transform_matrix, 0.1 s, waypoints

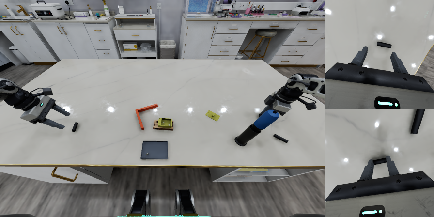R 473 -535 786, 0 0 -100, -87 49 0, 36. L 424 471 816, 8 -33 -94, -98 -21 -1, 66. Base. Head 0 48. Camera 119 0 1236, 67 0 -74, 0 -100 0
right matrix: -0.493 -0.870 -0.002 0.473 -0.870 0.493 -0.003 -0.535 0.003 0.001 -1.000 0.786; gripper: 0.036
left matrix: 0.198 -0.977 0.078 0.424 -0.919 -0.213 -0.332 0.471 0.341 -0.006 -0.940 0.816; gripper: 0.066
base: 0.000 0.000 0.000
head: -0.001 0.837

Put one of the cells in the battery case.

right matrix: -0.491 -0.871 -0.004 0.482 -0.871 0.491 -0.002 -0.519 0.004 0.003 -1.000 0.786
left matrix: 0.197 -0.978 0.074 0.425 -0.918 -0.211 -0.337 0.471 0.345 -0.002 -0.939 0.815
base: 0.001 0.000 0.000
head: -0.001 0.835
